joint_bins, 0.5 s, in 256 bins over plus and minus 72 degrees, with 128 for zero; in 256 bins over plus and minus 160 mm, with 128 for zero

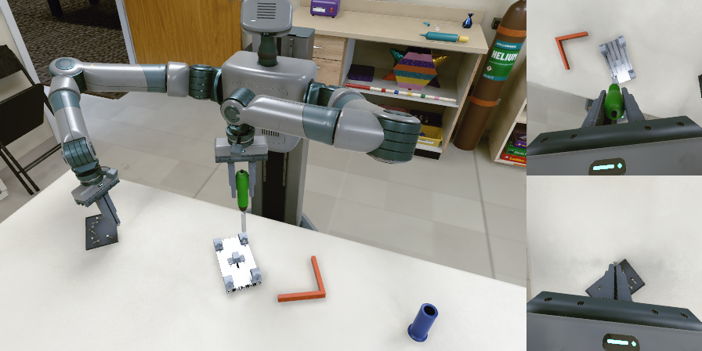R joints 108 61 -120 112 -81 66 -38, 547 -337 54, 2 16 -99, 100 -10 0, 3. L joints 111 28 -89 120 -69 90 -62, 459 74 238, 0 0 -100, 43 -90 0, 36. Torso joints 590. Base. Camera 1135 379 889, -73 -27 -63, -35 94 1

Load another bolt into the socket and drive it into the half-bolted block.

102 135 143 135 160 88 101 1 128 126 128 126 128 128 128 53 129 128 128 128
